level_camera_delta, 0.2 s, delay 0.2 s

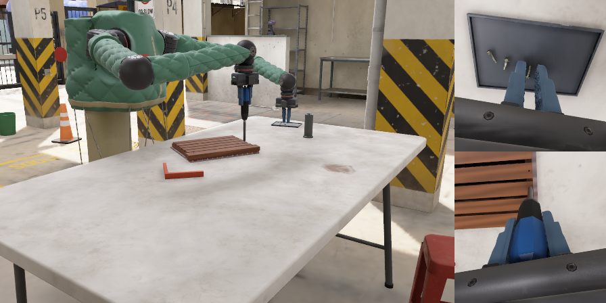R 73 270 1745, 0 100 0, 82 0 57, 31. L 316 444 2223, 0 100 0, 87 0 -49, 13. Base. Camera 470, 0 27 96, 100 0 0

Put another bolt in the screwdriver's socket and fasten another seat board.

R499505500500500500469 L501510500
